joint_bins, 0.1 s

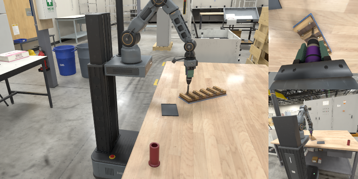R joints 7 34 117 2 26 -24, 464 -46 163, 5 1 -100, -26 97 0, 36. Torso joints 584. Base. Camera 436 -1422 616, -23 90 -38, 97 24 -3

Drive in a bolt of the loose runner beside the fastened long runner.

128 122 129 127 133 129 68 128 128 128 128
